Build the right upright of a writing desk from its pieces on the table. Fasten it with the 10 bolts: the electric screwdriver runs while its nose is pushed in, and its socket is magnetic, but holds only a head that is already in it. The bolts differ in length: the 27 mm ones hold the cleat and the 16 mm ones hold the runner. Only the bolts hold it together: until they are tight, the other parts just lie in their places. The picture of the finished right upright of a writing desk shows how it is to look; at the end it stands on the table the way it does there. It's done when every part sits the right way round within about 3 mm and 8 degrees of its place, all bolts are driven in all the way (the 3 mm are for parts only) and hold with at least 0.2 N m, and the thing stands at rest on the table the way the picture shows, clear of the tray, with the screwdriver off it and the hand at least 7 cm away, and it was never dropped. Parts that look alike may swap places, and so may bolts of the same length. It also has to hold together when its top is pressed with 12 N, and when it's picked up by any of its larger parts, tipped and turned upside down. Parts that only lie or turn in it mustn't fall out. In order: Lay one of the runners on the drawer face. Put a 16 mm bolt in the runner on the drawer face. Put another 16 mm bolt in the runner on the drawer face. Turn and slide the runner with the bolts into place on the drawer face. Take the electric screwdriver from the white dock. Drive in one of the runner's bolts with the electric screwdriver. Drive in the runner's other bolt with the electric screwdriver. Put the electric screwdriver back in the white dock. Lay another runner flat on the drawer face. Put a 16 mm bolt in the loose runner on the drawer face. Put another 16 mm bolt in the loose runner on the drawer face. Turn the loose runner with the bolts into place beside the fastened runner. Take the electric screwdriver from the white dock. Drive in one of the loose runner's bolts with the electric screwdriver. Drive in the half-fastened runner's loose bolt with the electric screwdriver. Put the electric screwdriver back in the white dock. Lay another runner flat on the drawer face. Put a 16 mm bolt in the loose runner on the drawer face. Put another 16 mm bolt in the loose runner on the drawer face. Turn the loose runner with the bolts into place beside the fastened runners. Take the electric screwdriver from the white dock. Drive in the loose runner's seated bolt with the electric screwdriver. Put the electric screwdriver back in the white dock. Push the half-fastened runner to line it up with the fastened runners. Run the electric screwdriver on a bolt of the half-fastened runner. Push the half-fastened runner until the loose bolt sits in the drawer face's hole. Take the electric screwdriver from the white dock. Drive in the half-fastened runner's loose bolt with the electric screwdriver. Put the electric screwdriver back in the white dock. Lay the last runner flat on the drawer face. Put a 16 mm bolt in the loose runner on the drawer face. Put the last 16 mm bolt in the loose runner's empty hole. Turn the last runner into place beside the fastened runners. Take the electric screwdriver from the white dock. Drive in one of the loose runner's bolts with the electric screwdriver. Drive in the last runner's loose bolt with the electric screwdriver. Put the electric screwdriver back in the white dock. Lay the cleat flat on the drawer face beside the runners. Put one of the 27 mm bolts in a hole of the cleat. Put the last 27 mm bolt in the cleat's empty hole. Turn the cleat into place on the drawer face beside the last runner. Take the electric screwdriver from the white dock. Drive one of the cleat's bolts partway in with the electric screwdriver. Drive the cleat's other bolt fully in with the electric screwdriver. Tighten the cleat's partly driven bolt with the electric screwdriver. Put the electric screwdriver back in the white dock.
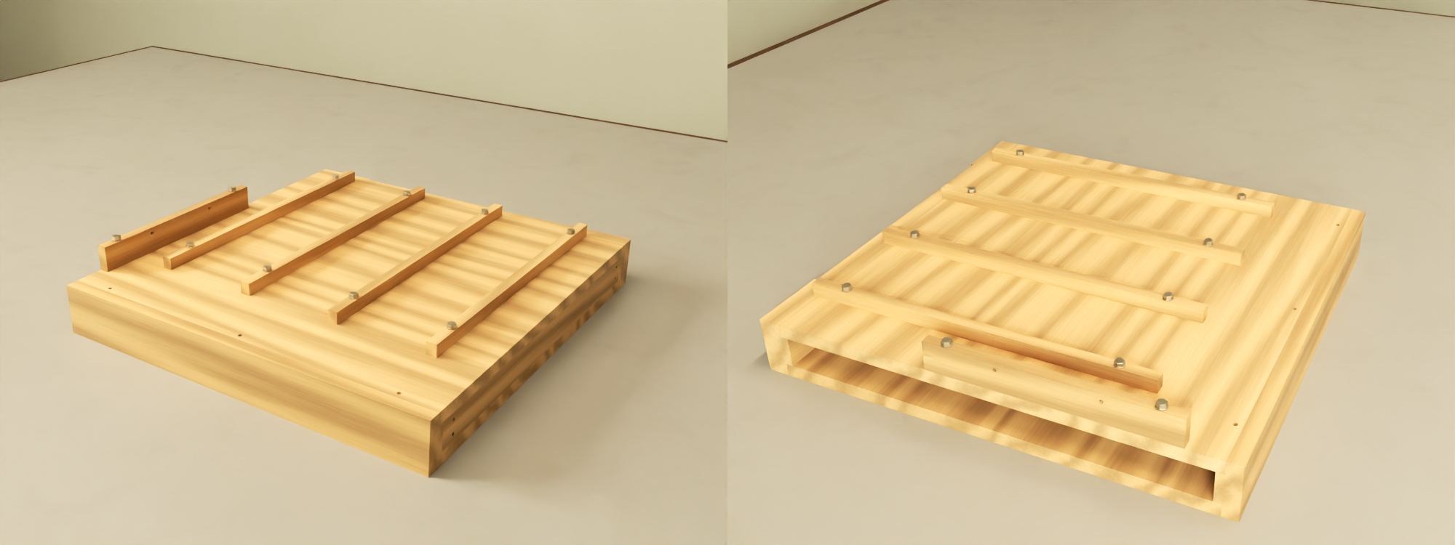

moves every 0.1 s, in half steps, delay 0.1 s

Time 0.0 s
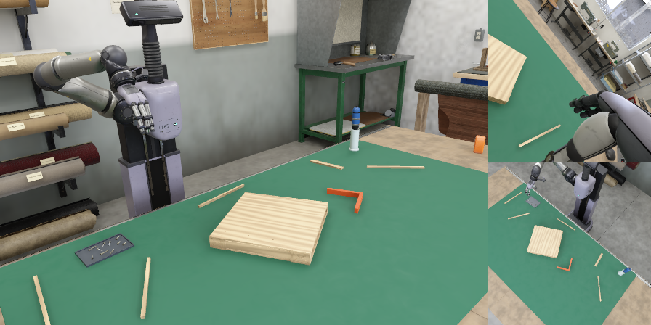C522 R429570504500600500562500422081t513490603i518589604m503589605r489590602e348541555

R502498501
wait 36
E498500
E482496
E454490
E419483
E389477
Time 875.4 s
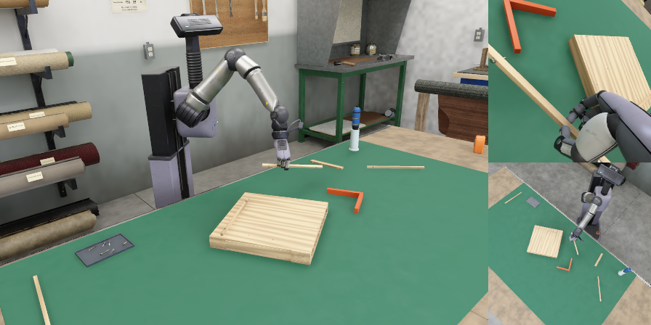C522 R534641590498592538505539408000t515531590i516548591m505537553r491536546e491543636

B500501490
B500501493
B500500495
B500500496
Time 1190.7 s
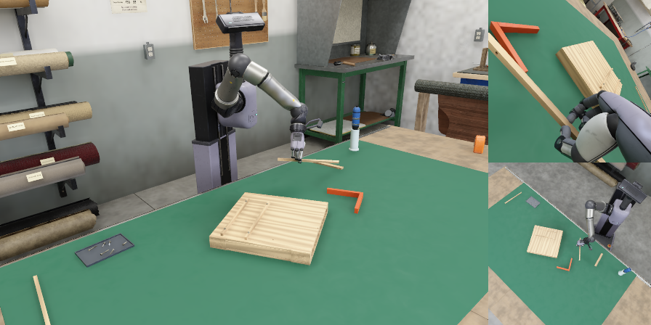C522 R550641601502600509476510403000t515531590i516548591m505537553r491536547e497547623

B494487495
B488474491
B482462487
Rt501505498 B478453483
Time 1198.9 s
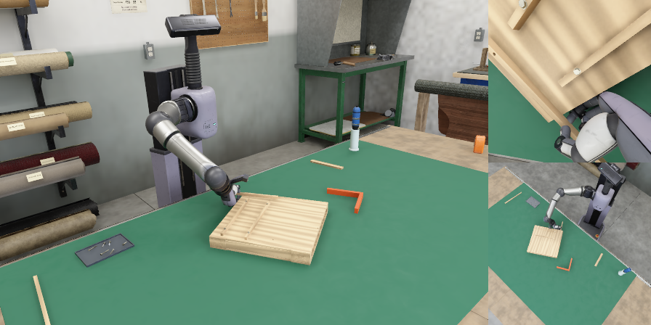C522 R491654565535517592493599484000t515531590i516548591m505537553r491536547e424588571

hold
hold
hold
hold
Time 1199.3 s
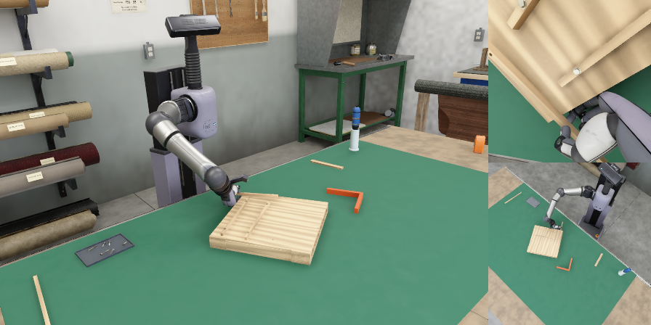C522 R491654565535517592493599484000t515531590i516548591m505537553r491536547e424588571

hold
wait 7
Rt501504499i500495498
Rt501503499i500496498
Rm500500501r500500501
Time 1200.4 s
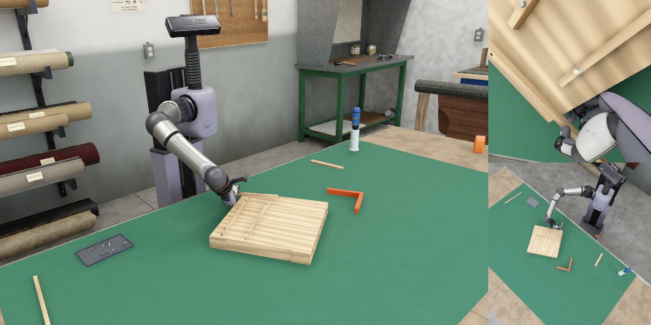C522 R491654565535517592493599484000t515531590i516548591m505537553r491536547e424588571

Rt501503499i501497499
Rt500502499i500498499
Rt500501500i500499500m500500499r500500499
Rt500499500i500501500m500500499r500500499
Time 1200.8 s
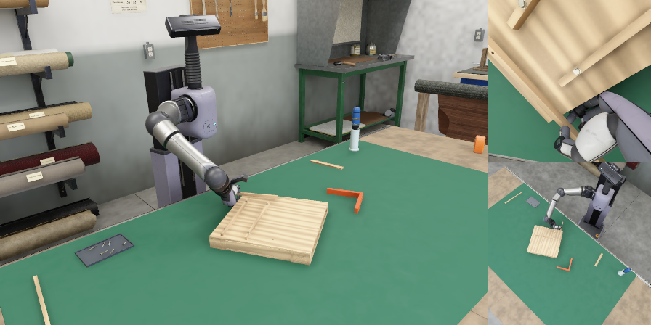C522 R491654565535517592493599484000t515530591i516548591m505537553r491536548e424588571

Rt500497500i500503500
Rt500496500i499504500
hold
Rm500500502r500499502
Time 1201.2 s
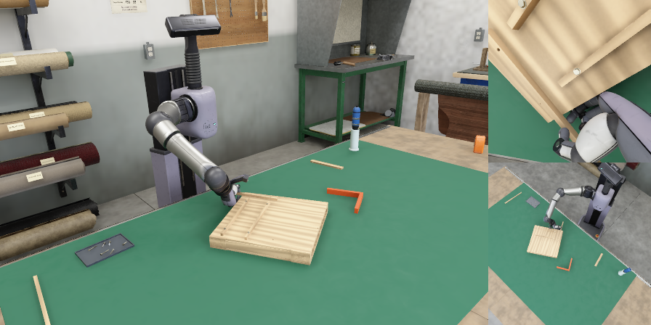C522 R491654565535517592493599484005t515527591i515551591m505537553r491536547e424588571

Rt500498500i500502500m500500505r500499504
Rm500498506r500498505
Rm500499506r500499505
Rm500500505r500499504
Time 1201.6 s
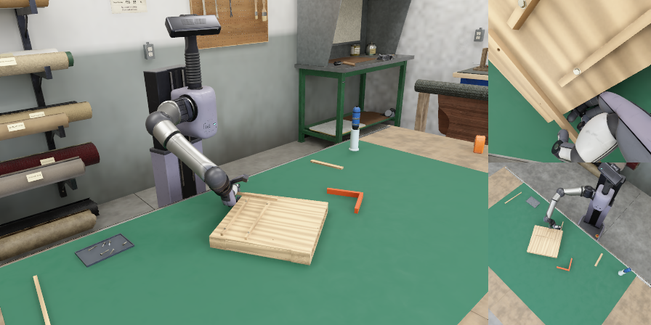C522 R491654565535517592493599484007t515525591i515554592m505536558r491534551e424588571

Rr500500503
Rr500500502
Rm500500501
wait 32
R499498502496500503500
R499498502480502507500
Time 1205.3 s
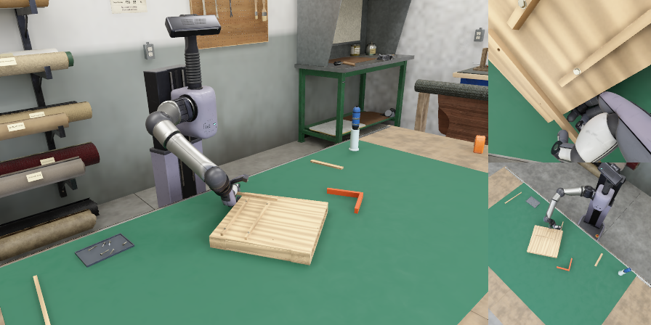C522 R491654565535517592493599484008t515525591i515554592m505536562r491534555e424588571

R499496502462504515500t500499500i500501500e474466506
R501496503445504520500
R501494503437506522500
R503494504434504525500
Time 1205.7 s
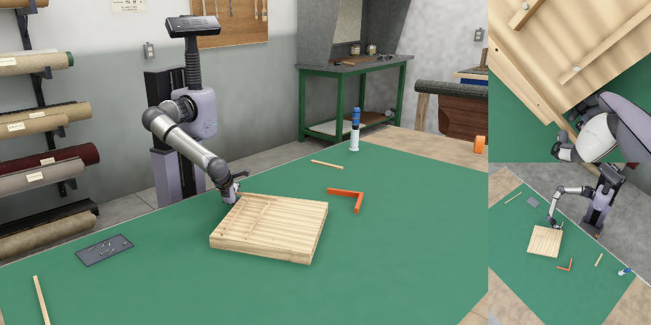C522 R490655565534538586484593466009t515524591i515555592m505536562r491534555e421583572

R502492505433504527500e506426517
R502492505433502527500
R502490505433502527500
R503490504432500528500
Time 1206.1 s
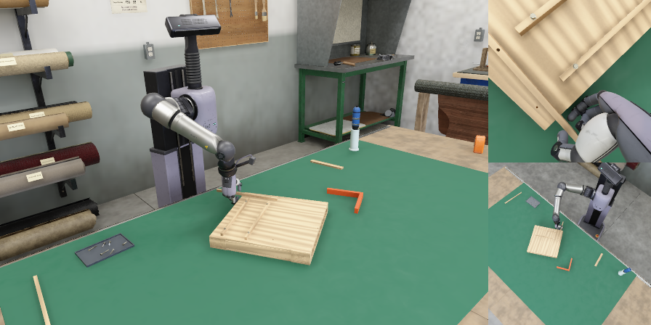C522 R490655565528570566471571436009t515524591i515555592m505536562r491534555e421572575

R501486503432500529500e575416546
R501482503432500529500
R505476503432500529500
R520464497437500527500e599444564
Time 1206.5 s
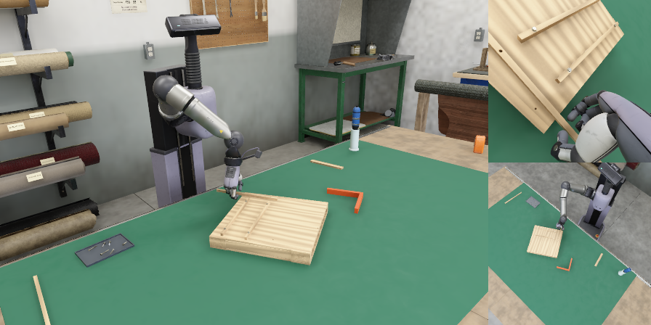C522 R490654564515592535463538415009t515524591i515555592m505536562r491534555e432559581

R533452493444500524500
R543446489455500519500
R540450490467500514500
R529466493
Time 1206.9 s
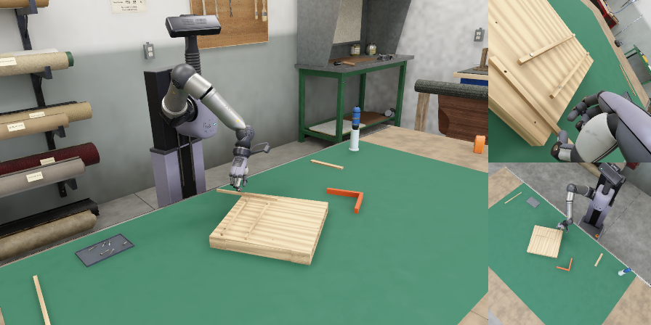C522 R494648561503600507460507409009t515524591i515555592m505536562r491534555e447551591

R517482498491500504500
hold
hold
hold
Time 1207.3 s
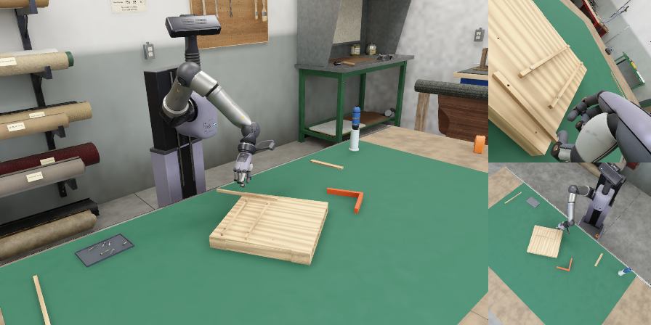C522 R497645560500600501460501408009t515524591i515555592m505536562r491534555e451550594

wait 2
R501500503
R502512501
R503524499
R504530497
R503530499
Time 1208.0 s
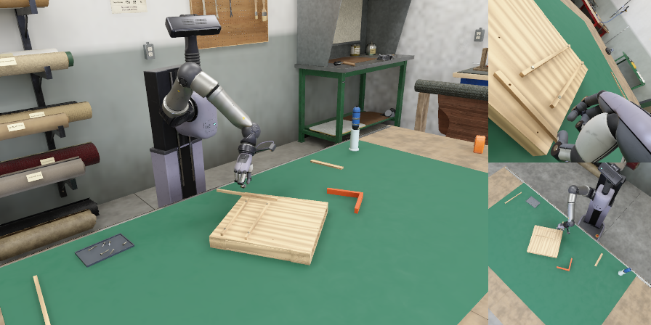C522 R497646560500600501460501408009t515524591i515555592m505536562r491534555e452551594

hold
R499510502
hold
hold
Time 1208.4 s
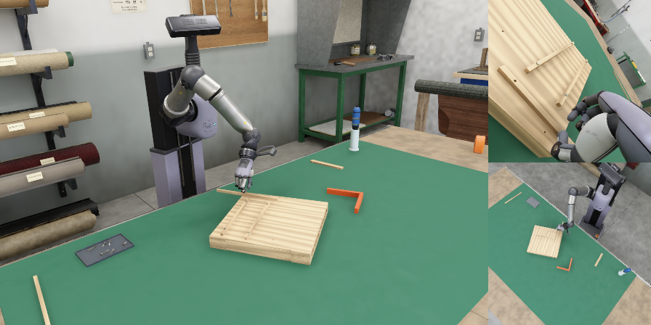C522 R498650560500600501460501408009t515524591i515555592m505536562r491534555e454553593

hold
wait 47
R502500501e498504495
R502510501498504499500
R502520501497508501500
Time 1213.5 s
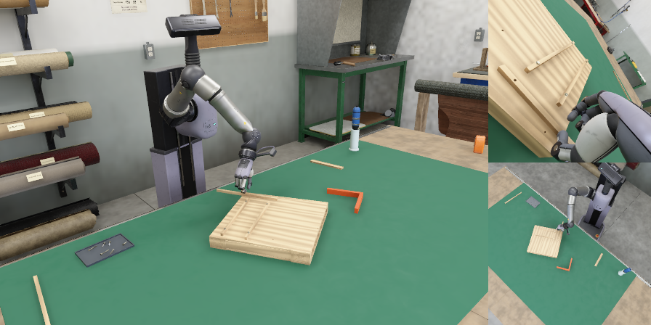C522 R497651560500600501460501408009t515524591i515555592m505536562r491534555e454553593

R500526500
R499524502
hold
hold
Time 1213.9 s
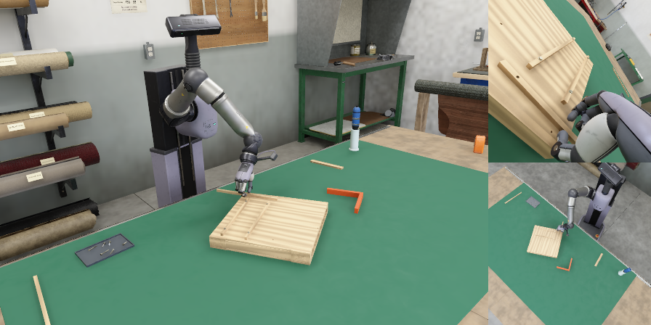C522 R498654559500600500457500410009t515524591i515555592m505536562r491534555e457555593

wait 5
R501500503
hold
hold
R500500500
